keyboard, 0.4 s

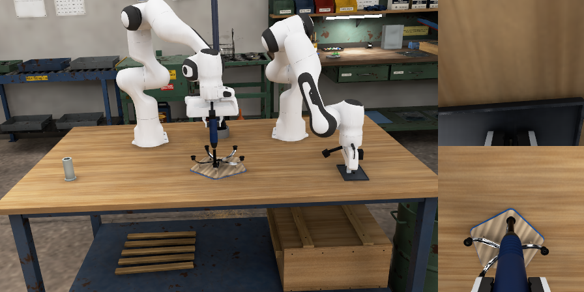R -44 499 1559, 0 100 0, -100 0 -1, 31. L 503 718 1572, 0 100 0, 13 0 99, 11. Camera 1493, -1 36 93, 100 4 0

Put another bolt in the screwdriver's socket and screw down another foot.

R> x31 L> x11
